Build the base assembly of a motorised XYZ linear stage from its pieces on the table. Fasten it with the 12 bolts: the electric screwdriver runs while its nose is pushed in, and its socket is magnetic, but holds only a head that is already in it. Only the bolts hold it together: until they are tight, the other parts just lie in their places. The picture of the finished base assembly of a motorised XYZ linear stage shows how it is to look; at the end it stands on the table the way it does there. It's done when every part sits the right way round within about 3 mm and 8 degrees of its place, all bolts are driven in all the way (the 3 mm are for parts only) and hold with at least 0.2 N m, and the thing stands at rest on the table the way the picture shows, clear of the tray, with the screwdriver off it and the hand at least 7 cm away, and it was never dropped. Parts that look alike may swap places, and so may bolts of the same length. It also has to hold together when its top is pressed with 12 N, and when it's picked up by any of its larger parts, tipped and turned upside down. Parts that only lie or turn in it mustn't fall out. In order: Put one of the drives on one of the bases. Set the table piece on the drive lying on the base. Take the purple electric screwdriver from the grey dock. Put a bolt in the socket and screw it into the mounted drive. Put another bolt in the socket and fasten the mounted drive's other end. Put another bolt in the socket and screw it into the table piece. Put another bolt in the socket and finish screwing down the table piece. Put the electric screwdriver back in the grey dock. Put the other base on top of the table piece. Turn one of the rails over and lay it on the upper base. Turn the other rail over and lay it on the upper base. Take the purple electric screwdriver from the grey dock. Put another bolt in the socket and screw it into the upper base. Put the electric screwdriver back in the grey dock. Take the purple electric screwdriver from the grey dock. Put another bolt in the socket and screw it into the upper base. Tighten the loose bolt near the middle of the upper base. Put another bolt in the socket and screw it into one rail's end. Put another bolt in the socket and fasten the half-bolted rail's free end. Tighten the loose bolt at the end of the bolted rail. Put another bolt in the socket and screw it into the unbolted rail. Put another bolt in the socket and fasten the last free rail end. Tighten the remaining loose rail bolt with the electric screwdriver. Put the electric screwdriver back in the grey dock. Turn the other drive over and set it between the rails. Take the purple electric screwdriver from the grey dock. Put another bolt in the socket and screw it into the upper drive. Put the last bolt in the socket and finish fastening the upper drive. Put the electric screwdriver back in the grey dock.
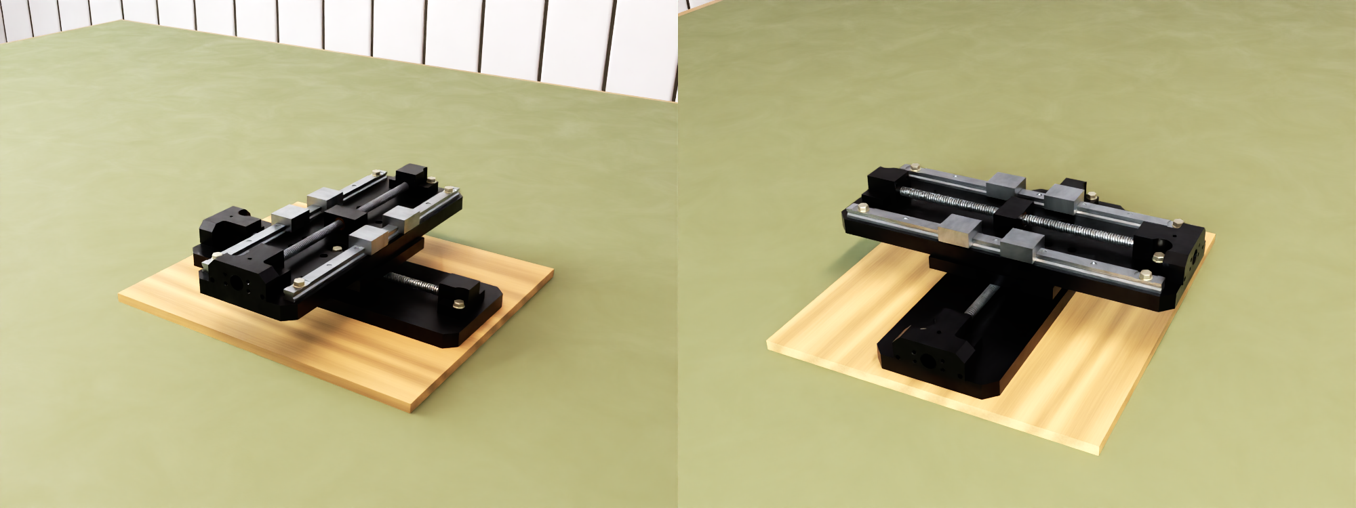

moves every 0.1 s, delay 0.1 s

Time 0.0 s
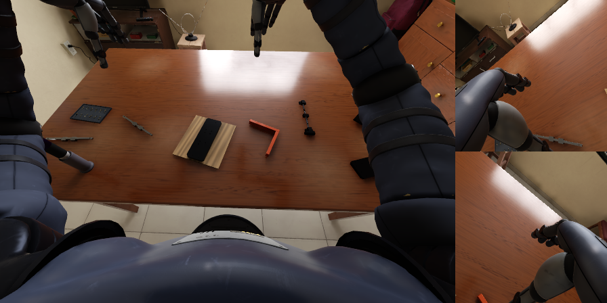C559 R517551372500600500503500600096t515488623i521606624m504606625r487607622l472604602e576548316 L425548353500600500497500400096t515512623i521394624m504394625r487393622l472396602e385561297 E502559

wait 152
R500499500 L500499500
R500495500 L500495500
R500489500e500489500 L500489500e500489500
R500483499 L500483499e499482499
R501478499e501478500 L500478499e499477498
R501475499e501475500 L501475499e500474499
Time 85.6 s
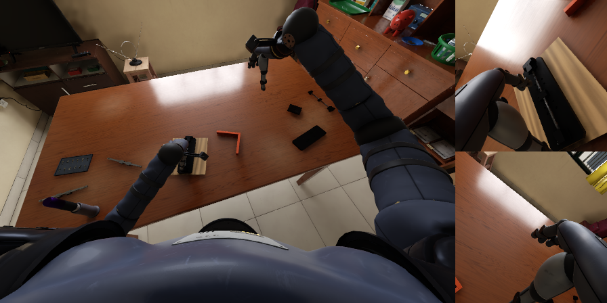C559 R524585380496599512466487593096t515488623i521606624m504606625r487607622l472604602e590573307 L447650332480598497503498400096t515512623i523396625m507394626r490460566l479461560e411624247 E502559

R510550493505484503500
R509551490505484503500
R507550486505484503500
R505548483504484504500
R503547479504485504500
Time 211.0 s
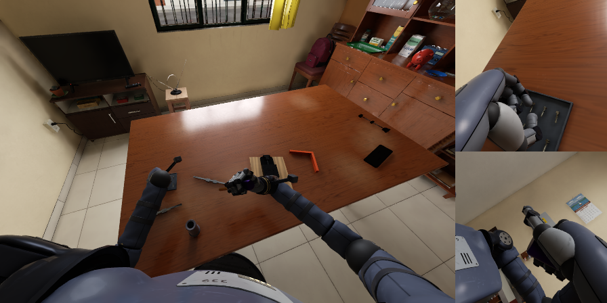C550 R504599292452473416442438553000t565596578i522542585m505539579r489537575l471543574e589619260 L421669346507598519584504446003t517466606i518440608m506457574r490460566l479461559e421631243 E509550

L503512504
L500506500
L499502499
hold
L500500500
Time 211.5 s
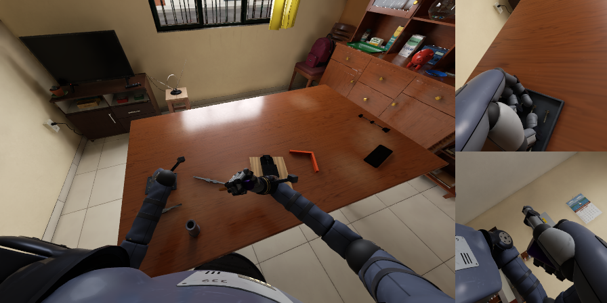C550 R504599292452473416442438553000t565596578i522542585m505539579r489537575l471543574e589619260 L422673347507598518586504448003t517466606i518440608m506457574r490460566l479461559e425631246 E509550

hold
hold
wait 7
L500501500
L500503499
L500504500
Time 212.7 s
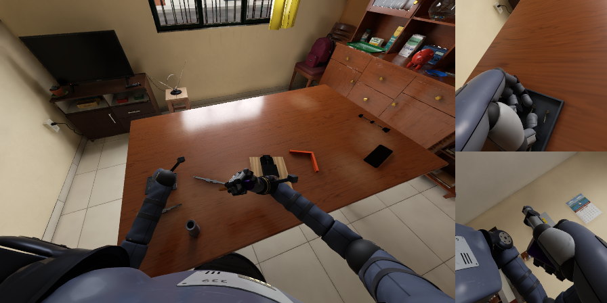C550 R504599292452473416442438553000t565596578i522542585m505539579r489537575l471543574e589619260 L422673347507598518586504448003t517466606i518440608m506457574r490460566l479461559e425631246 E509550

L500505500t500498501i500502500
Lt500499500i500502499r500500499
Lt501496499i501504498m500500498r500500498l500500498
L499503500t501495498i501505497m500500497r500500497
Lm500500497r500500497l501500497
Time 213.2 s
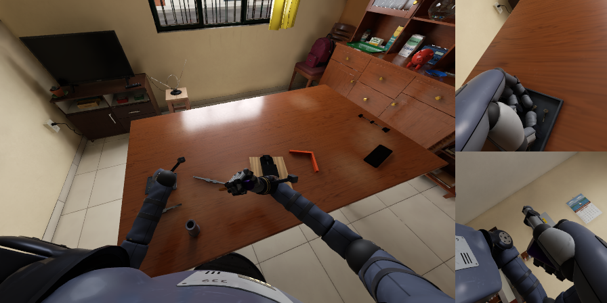C550 R504599292452473416442438553000t565596578i522542585m505539579r489537575l471543574e588619260 L422674348507598518586504448000t518464604i518442607m506457573r490460565l479461559e424631246 E509550

Lt500497500i500503499m500500497r500500497
L500502500m500500497r500500497l501499498
Lt500498501i500502500m500500497r500500497l500500498
L500503500m500500497r500500497l500500498
Lt500498500i500503500m500500497l500500498
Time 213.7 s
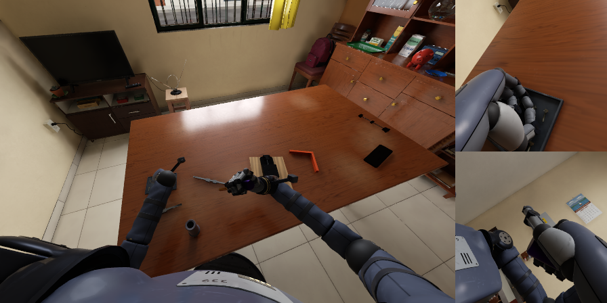C550 R504599292452473416442438553000t565596578i522542585m505539579r489537575l471543574e588619260 L422674348507598518586504448000t518459603i519445605m507457568r490460560l479460555e425631246 E509550

Lm500500497r500499497l500499498
Lt500497500l500499498
Lm500499498
Li500503499r499499499l500499499
L500503500l500499499
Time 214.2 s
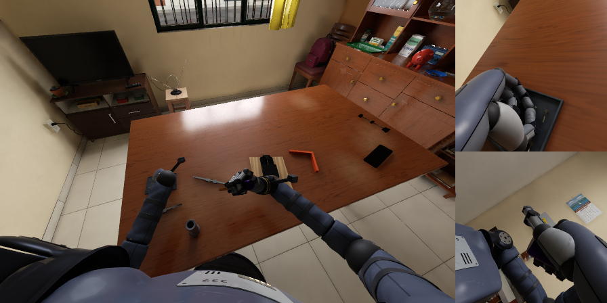C550 R504599292452473416442438553000t565596578i522542585m505539579r489537575l471543574e588619260 L422674348507598519586504448000t518459604i519446606m507457564r490459557l479459552e425631246 E509550

Lm500499499r500499499
Lt500496499i501504498r500498499
hold
hold
hold
hold
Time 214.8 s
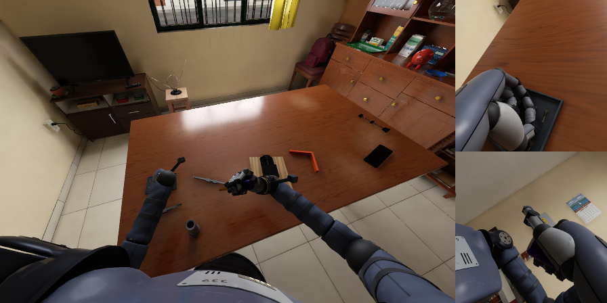C550 R504599292452473416442438553000t565596578i522542585m505539579r489537575l471543574e588619260 L422674348507598518586504448000t518459604i519446606m507455563r490457556l478458551e425631246 E509550

hold
hold
Le564508494
hold
L502503497
L500500498e498500499
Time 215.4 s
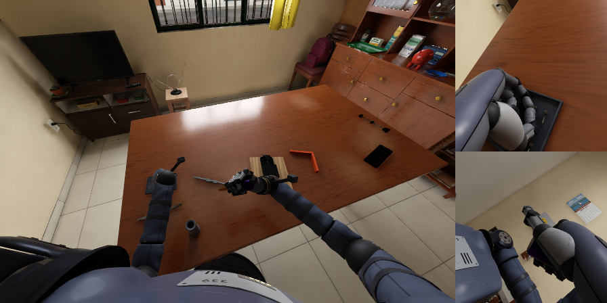C550 R504599292453473416442438553000t565596578i522542585m505539579r489537575l471543574e588619260 L421674348507598518586504448000t518459604i519446606m507455563r490457556l478458551e440634245 E509550

L499497499e491500500
L499492500e489499501
L500489500e489499501
L501491500t501496498i501505498e489499501
L500495500
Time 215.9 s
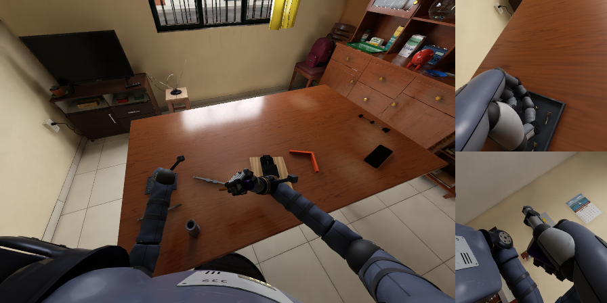C550 R504599292452473416442438553000t565596578i522542585m505539579r489537575l471543574e589619259 L422671347507598518586504448000t518459605i519446607m507455563r490457556l478458551e437633244 E509550

hold
hold
L500499500
hold
hold
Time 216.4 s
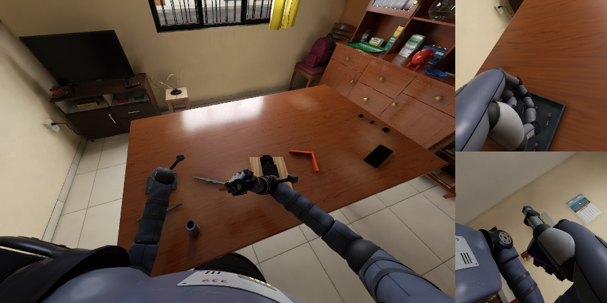C550 R504599292452473416442438553000t565596578i522542585m505539579r489537575l471543574e589619260 L422670347507598518586504448000t518459605i520446607m507455563r490457556l478458551e435633245 E509550

hold
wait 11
L500498500e494499500
R499500500 L501494500e490499501
R497500500 L502492499501501499500e488498499
R495501500 L503491498501503498500e486498496
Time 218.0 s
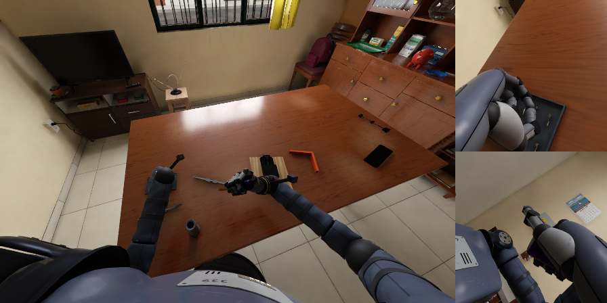C550 R504599292452473416442438553000t565596578i522542585m505539579r489537575l471543574e588619260 L422668347507598518586504448000t518459605i520446607m507455563r490457556l478458551e433633245 E509550

R495502500 L504491497502505498500i500504498e484497493
R494502501 L505492495503507497500e482497490
R493501501 L507491494503508496500
R493501501 L508491494503509496500
R493502501 L507490495504509496500
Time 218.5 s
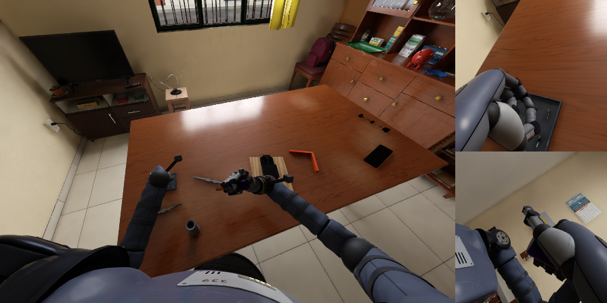C550 R501600292452473416442438553000t565596578i522542585m505539579r489537575l471543574e586619261 L425664345514597522579502439000t518459605i519446607m507455563r490457556l478458551e425631241 E509550

R493503501 L507490494504509496500e485494487
R493503500 L507490494504509496500
R493502500 L508492494504509496500
R493502500 L508493493504509496500
R493502501 L508493493503509495500
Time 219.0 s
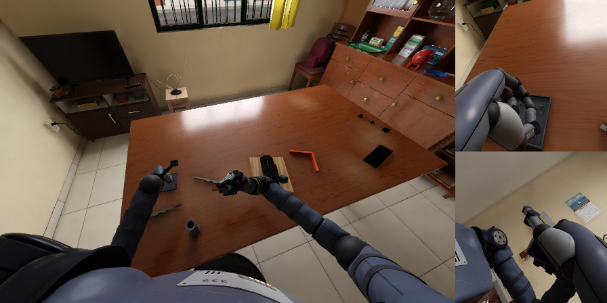C550 R497602293453473416442438553000t565596578i522542585m505539579r489537575l471543574e583620262 L429659343524594525569502428000t518459605i519446607m507455563r490457556l478458551e418629234 E509550

R493502501 L507494494503509495500
R493502501 L507495494503510495500
R493502501 L508496494503510495500t502495498
R493501501 L508496494503509495500
R493501501 L508496494503509495500
